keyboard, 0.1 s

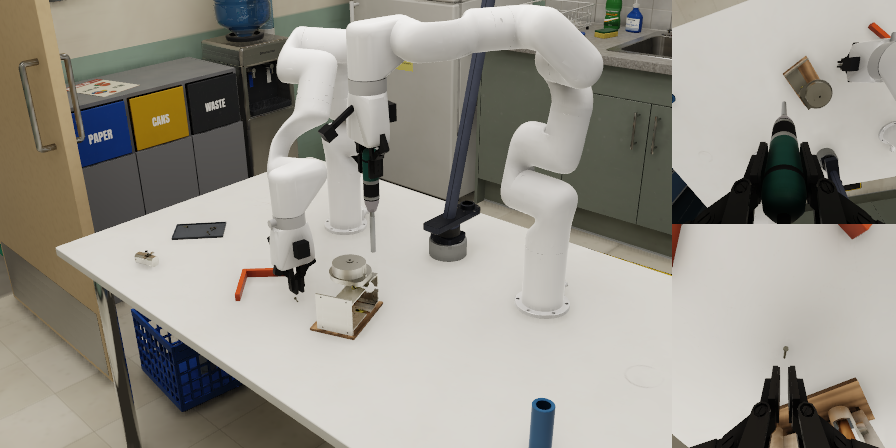R -136 897 1611, 4 100 -6, 84 0 54, 8. L 44 551 1473, 1 100 0, -47 0 88, 33. Camera 953, -2 42 91, 100 5 0

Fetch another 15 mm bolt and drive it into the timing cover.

R> f2 i1 e2 L> x33
